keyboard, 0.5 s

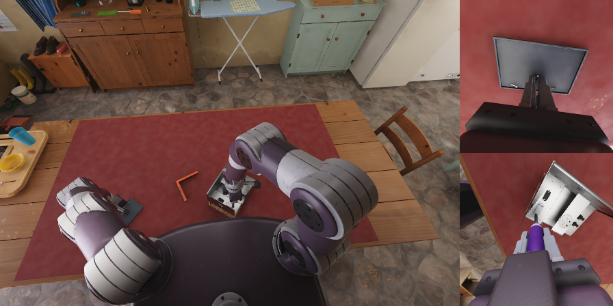R 18 825 301, 1 100 0, -17 0 99, 31. L -551 1017 294, -5 100 4, -58 0 -81, 9. Base. Camera 1794, 0 84 54, 100 0 0

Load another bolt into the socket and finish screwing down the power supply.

R> x10 L> f2 x3
